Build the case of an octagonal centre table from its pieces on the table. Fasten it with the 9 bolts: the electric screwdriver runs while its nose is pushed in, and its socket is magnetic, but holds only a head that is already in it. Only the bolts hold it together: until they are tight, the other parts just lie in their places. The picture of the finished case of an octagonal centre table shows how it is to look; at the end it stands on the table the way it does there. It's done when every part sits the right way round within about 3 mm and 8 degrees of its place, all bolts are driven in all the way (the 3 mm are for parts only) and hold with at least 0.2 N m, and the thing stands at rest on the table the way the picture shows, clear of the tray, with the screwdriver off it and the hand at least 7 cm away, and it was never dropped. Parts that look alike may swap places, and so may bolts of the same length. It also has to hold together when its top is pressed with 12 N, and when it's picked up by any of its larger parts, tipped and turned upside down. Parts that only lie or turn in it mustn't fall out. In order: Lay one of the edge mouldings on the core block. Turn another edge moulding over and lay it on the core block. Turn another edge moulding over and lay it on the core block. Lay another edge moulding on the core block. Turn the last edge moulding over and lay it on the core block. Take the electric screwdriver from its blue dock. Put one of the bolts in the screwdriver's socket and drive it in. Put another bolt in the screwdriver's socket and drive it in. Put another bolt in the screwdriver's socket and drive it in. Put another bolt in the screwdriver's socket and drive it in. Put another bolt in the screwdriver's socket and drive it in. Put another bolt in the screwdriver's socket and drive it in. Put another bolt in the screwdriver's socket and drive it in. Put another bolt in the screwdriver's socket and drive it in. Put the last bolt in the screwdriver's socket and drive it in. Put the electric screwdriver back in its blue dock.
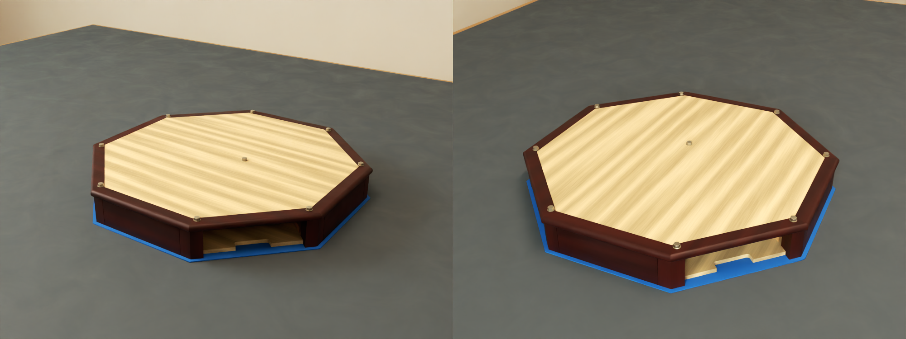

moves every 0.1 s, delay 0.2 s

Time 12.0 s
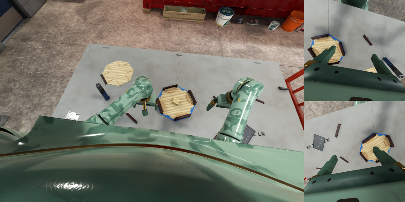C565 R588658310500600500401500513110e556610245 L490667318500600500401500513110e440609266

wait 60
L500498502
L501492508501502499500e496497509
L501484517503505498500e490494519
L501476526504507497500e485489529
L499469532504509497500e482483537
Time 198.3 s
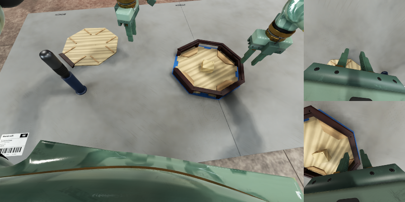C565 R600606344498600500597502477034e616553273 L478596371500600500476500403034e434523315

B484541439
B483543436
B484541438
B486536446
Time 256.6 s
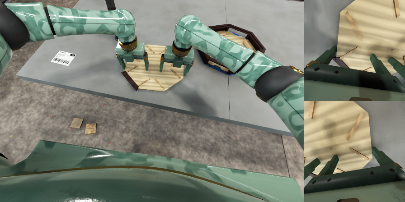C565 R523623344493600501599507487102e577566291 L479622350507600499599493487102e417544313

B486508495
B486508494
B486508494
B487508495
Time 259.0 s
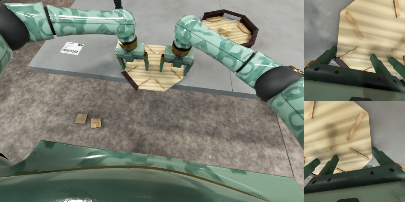C565 R523623344493600501599507487102e577566291 L479622350507600499599493487102e418544313

hold
B498501499
B498501499
hold
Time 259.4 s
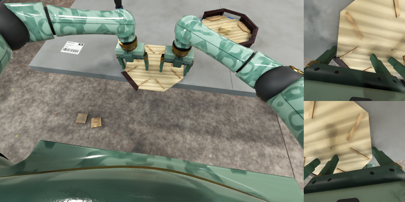C565 R523623345493600501599507487102e578566292 L479622351507600499599493487102e418544313

hold
hold
hold
hold
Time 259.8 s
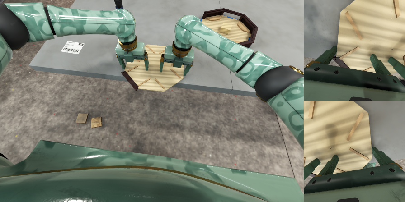C565 R523623344493600501599507487102e578566292 L479622350507600499599493487102e418544313

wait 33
R493498499 L506498498500500498500
hold
L507498498
R494498499
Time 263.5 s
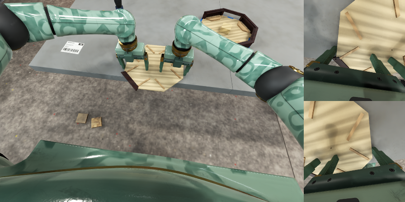C565 R523623344493600501599507487103e577566292 L479622351506600499599494487102e418544313

hold
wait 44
R495498499 L505498498
R496498498 L504498498
R498498498 L501498498
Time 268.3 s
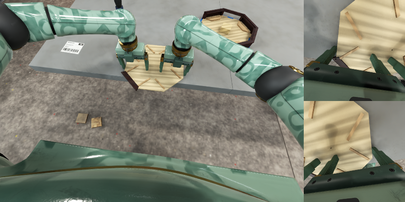C565 R523623344493600501599507487102e578566292 L479622351506600499599494487102e418544313

R500497498 L499498499
R503494499 L498495499
R504490499 L497490500
R504485499 L497485500
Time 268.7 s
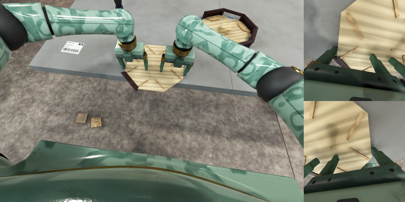C565 R524622344492600501599509487100e579566291 L479621350508600499599492487100e417544313

R502483499 L498483500
R501485499 L499485500
R500490499 L500489499
R500494500
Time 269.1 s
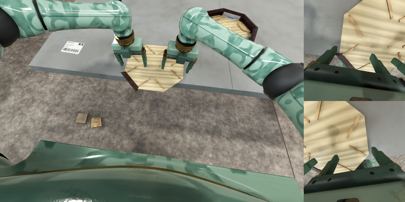C565 R525615344491600502599509487100e581563292 L478615351509600499599491487100e415541313

L500498500
L500499500
R500500499
hold
